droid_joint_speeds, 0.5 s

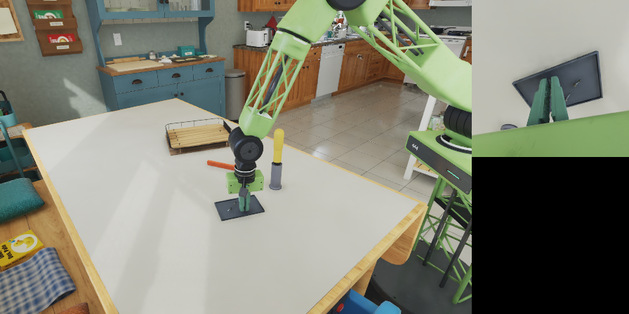R joints -10 53 104 0 23 -87, 848 138 7, 1 -1 -100, 99 15 0, 6. Torso joints 651. Base. Camera 902 886 600, -3 -88 -47, -100 4 -1

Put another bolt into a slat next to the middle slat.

[0.00, 0.02, 0.00, 0.00, -0.01, 0.00, 0.81, 0.000, 0.000, 0.000, 0.000]
